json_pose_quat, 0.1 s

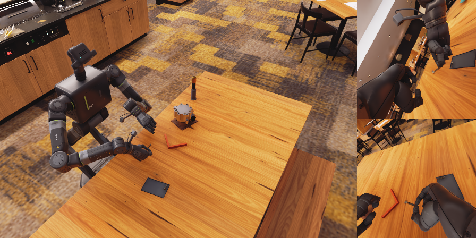R 517 -44 172, -22 79 -57, 91 -5 -41, 0, tips 17 37 106, 19 53 108, 7 45 63, -10 43 56, -22 42 51. L 503 38 230, 59 17 -79, -74 51 -44, 8, tips 18 -30 107, 18 -64 108, 6 -43 74, -10 -40 66, -21 -39 59. Base. Camera 1263 -829 1383, -41 62 -67, 84 54 -2
{"right": {"position": [0.517, -0.044, 0.172], "rotation": [0.427, -0.703, -0.541, -0.175], "gripper": 0.000, "thumb": [0.017, 0.037, 0.106], "index": [0.019, 0.053, 0.108], "middle": [0.007, 0.045, 0.063], "ring": [-0.010, 0.043, 0.056], "little": [-0.022, 0.042, 0.051]}, "left": {"position": [0.503, 0.038, 0.230], "rotation": [0.312, -0.488, 0.811, -0.082], "gripper": 0.008, "thumb": [0.018, -0.030, 0.107], "index": [0.018, -0.064, 0.108], "middle": [0.006, -0.043, 0.074], "ring": [-0.010, -0.040, 0.066], "little": [-0.021, -0.039, 0.059]}, "base": [0.000, 0.000, 0.000]}

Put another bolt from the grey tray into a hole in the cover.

{"right": {"position": [0.517, -0.044, 0.171], "thumb": [0.018, 0.042, 0.104], "index": [0.019, 0.049, 0.106], "ring": [-0.011, 0.043, 0.055], "little": [-0.021, 0.042, 0.051]}, "left": {"position": [0.496, -0.012, 0.233], "rotation": [0.277, -0.470, 0.831, -0.106], "thumb": [0.018, -0.030, 0.106], "index": [0.018, -0.063, 0.108], "middle": [0.006, -0.044, 0.075], "little": [-0.022, -0.039, 0.059]}}
